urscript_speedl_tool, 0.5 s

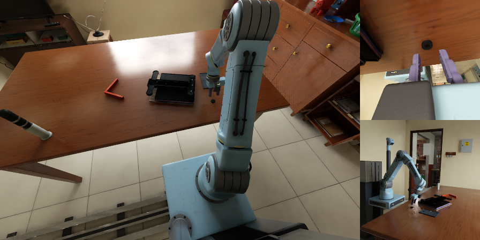R 178 570 538, 6 97 -25, 97 0 24, 36. Base. Camera 621, 0 84 54, 100 0 0

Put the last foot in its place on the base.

speedl(in_tool([-0.008, 0.002, 0.023, 0.00, 0.22, 0.00]), a=5)
rq_move(129)
set_base([0.000, 0.000, 0.000])
